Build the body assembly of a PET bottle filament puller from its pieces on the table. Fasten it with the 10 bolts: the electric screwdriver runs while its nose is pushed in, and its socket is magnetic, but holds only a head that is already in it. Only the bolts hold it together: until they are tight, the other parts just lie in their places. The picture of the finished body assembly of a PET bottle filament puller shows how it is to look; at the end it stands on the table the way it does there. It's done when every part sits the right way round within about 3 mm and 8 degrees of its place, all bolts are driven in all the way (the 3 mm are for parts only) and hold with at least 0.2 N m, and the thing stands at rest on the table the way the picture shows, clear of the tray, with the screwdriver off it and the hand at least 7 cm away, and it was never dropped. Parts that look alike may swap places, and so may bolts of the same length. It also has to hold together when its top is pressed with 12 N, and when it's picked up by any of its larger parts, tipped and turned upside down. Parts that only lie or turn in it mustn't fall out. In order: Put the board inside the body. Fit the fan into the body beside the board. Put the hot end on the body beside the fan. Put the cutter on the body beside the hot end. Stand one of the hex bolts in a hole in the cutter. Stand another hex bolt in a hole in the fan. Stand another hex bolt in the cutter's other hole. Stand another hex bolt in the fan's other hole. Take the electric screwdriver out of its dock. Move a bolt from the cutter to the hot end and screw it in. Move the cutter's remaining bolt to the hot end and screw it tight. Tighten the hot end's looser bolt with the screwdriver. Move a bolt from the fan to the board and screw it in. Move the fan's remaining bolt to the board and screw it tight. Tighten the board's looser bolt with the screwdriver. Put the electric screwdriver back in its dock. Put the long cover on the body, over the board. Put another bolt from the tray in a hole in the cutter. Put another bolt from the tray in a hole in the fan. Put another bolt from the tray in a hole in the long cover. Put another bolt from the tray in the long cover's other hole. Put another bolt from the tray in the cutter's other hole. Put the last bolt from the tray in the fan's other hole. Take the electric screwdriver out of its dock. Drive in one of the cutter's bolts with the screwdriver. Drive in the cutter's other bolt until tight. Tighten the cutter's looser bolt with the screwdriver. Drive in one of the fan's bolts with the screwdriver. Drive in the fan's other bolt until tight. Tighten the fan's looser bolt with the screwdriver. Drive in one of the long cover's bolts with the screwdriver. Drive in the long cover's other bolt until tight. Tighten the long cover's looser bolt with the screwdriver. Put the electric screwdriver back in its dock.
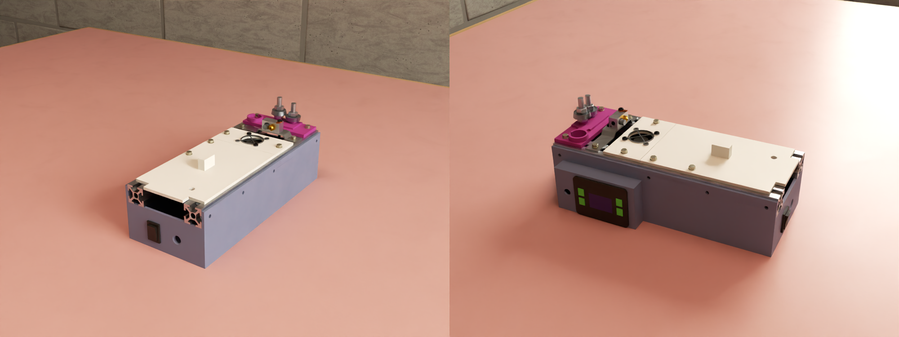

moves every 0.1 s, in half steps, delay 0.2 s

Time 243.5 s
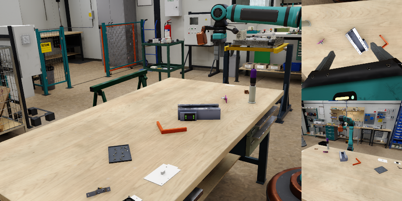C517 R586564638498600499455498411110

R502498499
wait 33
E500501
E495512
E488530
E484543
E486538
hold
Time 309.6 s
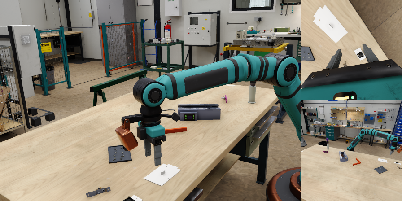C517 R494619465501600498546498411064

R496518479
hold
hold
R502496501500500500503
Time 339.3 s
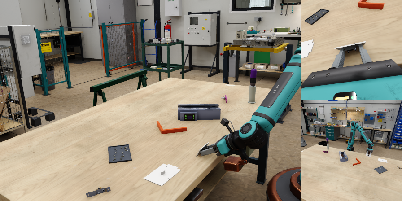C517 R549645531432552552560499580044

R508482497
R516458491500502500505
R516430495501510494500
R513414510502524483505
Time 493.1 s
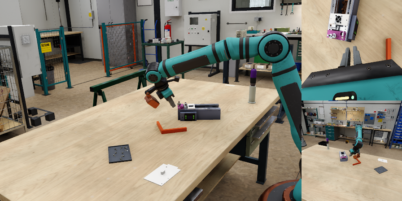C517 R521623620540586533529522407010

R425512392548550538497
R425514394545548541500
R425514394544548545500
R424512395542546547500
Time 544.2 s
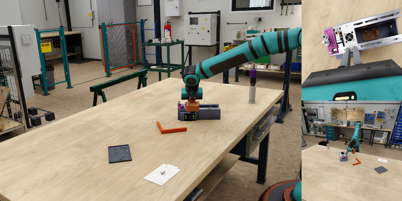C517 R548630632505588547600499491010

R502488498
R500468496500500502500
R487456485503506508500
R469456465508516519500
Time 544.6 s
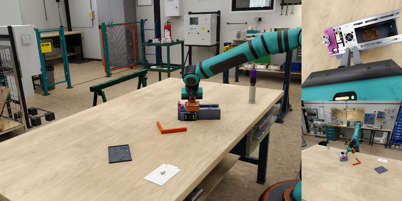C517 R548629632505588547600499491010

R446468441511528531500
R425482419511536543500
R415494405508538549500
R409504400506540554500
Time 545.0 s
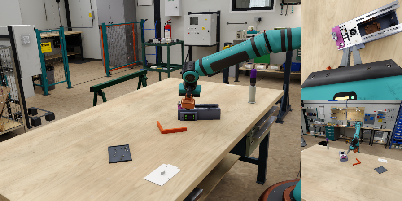C517 R542623626500586550597512481010

R409508398504538555504
R408508398500538558500
R410510398496536559497
R412512398492534559500
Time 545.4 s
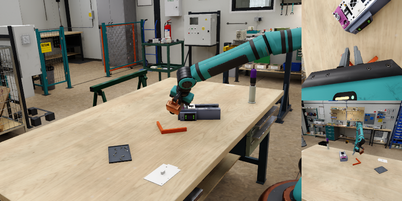C517 R526624609487582555582540459014

R412514397487532559500
R413514396483532558500
R414512396479530558500
R413512394477530558500
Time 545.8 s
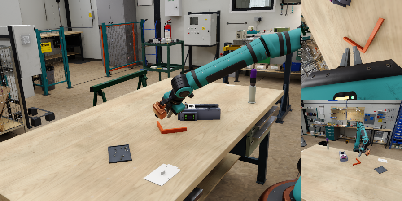C517 R511626591471578556553561442011

R413510394473528556500
R412506394468528556500
R413506395464526554500
R414506394462524552500
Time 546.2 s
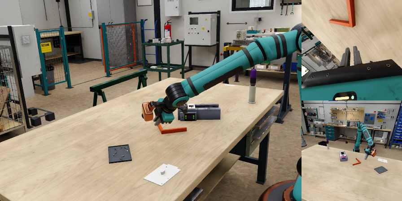C517 R496628573457574552519564426011

R414508393458522549500
R410510391453522547500
R410512394450520545500
R412514395448520541500
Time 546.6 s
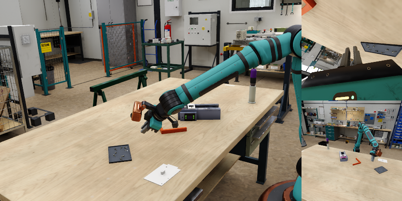C517 R480630554443569544489546412011

R421520401450518535500
R433530410454514531500
R452540433465510521500
R474546460
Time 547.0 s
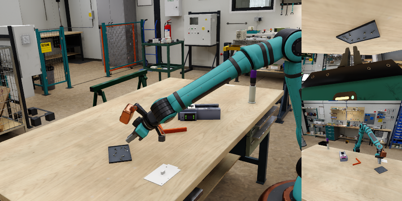C517 R465633536432566532470514406011

R490538484491502505500
hold
hold
R503498501
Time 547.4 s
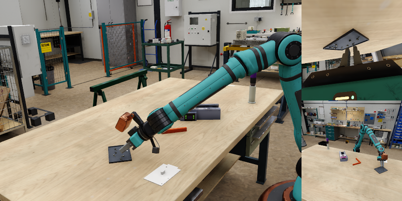C517 R460640530428565527466501406011

hold
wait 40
R502500499
R503512501498502501500
R503524501
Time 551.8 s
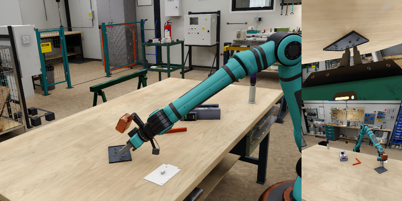C517 R460641530428564526466500406011

R501526502
R501520502
R501510502
hold
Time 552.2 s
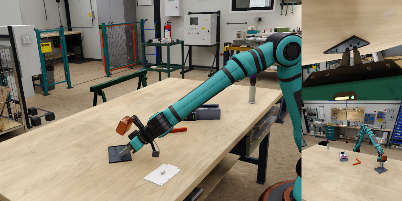C517 R460644530428565526465500406011

R501502502500500500489
hold
hold
hold
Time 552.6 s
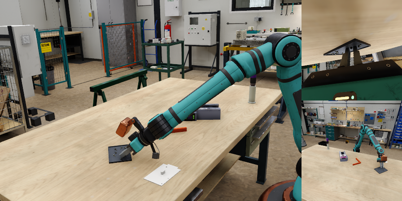C517 R460645530428564527465500406010

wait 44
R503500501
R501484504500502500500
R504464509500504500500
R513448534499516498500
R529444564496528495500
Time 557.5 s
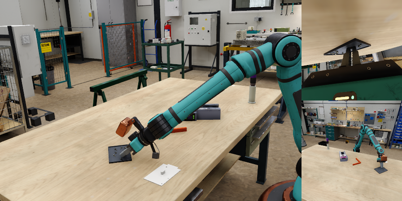C517 R460645530428564527465500406006

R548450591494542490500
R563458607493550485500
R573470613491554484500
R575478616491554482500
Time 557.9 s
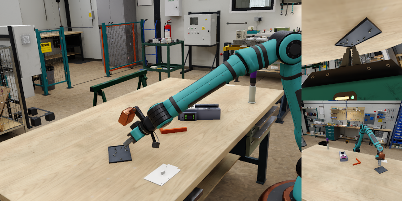C517 R465636541436568537449499414007

R574480617487554480500
R572478613484552479500
R572476613481550479500
R574478615479548478500
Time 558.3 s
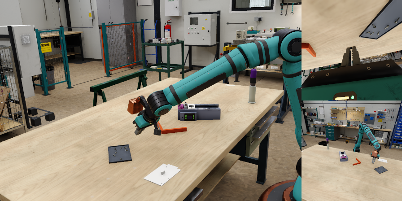C517 R477632561458577548425500434006

R574478618476544478500
R572480616473542479500
R570478613472540481500
R570476608469540482500
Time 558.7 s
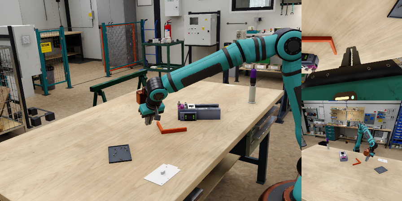C517 R489629580481587546410503456006

R570474604468538483500
R570472604465534485500
R568472602462532488500
R566472604459530489500
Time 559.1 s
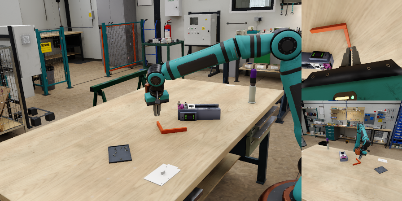C517 R501625599499595530403506477006

R565470604459526491500
R565470605459524493500
R563470604458520498500
R561474604456520499500
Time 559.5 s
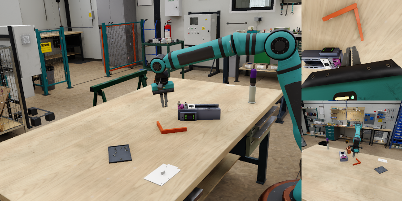C517 R511620617508600506401508492006

R560480602456516502500
R560486603454514505500
R554494598456512508500
R550502593458510511500
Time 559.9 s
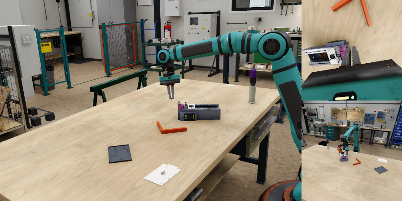C517 R522616635507598479400507501006

R542522577466508511500
R537540558476506509500
R524552533486504507500
R511554513
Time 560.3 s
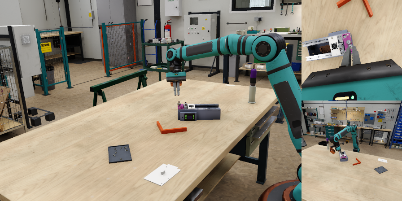C517 R530618651499590456400501505006

R502538502
R500520498
R500504498
hold
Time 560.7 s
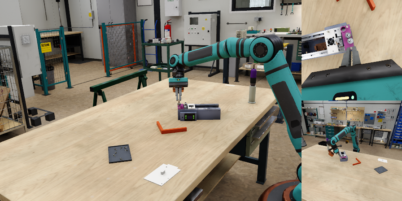C517 R532627654496588452400500507006

hold
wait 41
R504502496
R506508494
R506510494
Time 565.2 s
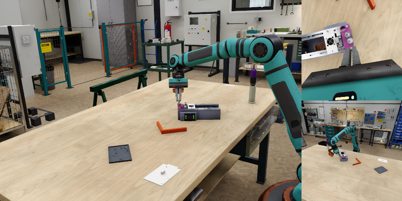C517 R532627654496588453400499507006

R504510496
R502508498
R502506498
R502504498
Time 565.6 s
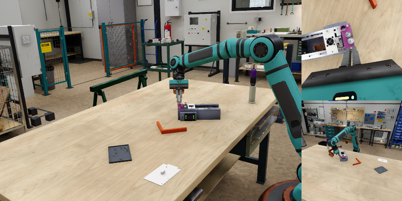C517 R532629654496588453400499507006

R500506498
hold
hold
hold
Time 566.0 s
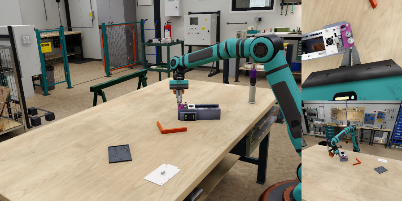C517 R532629654496588452400499507006

hold
hold
hold
hold
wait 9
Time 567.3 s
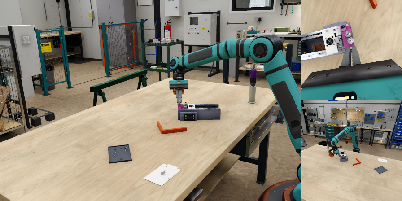C517 R532629654496588452400500507006

hold
hold
hold
hold
hold
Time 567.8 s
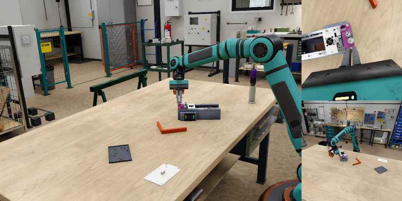C517 R532629654496588452400500507006

hold
hold
hold
hold
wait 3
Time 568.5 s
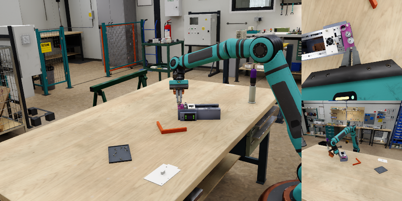C517 R532629654496588452400500507006

hold
hold
hold
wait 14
R500502498
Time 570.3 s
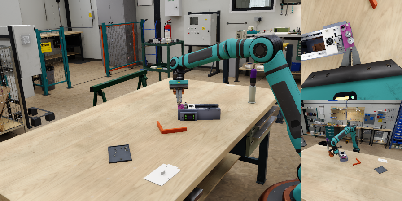C517 R532629654496588452400500507006

R500498498
hold
hold
R500502496
hold
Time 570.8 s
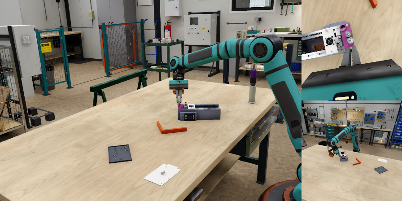C517 R532629654496588453400500507006

R500506496
R500508496
hold
hold
hold
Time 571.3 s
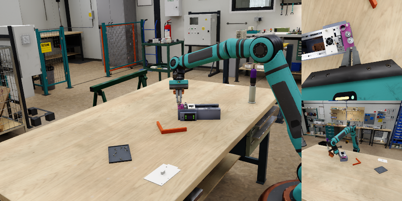C517 R532629654496588452400499507006

hold
hold
hold
hold
hold
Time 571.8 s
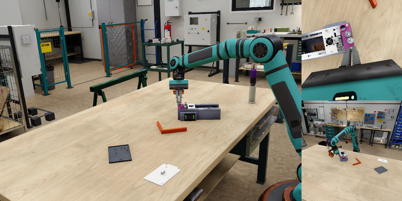C517 R532629654496588452400499507006

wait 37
R500504496
R500500496
R500498496
R502498496
R502500496
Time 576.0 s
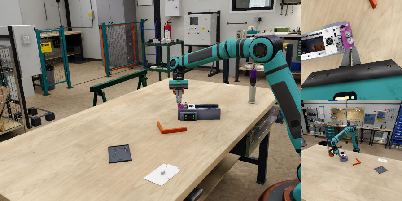C517 R532629654496588452400500507006

R502502496
R502504496
R502506496
R502508498
hold
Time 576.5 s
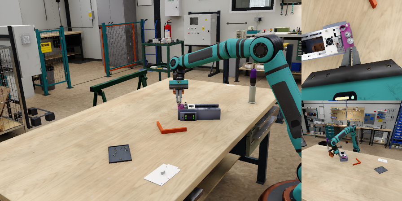C517 R532629654496588453400499507006

hold
hold
hold
hold
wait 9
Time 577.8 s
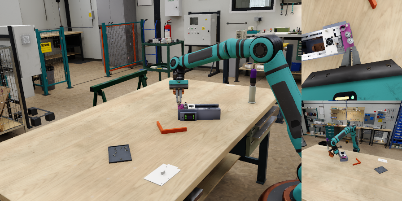C517 R532630654496588452400499507006

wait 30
R502506496
R502502496
R500498496
hold
R502500496
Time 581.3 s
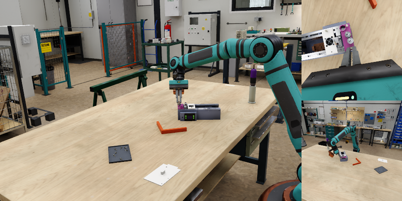C517 R532630654496588452400499507006

R502502496
R502504496
R502502498
R502502498
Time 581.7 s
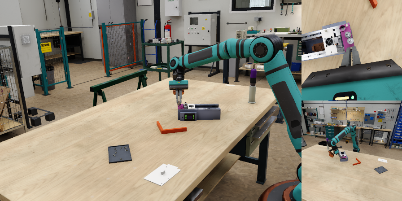C517 R532630654496588453400499507006

hold
hold
hold
hold
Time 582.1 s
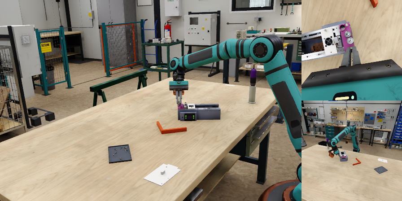C517 R532631653496588453400500507006

hold
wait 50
R500498498500500500515
R500498498500500500504
hold
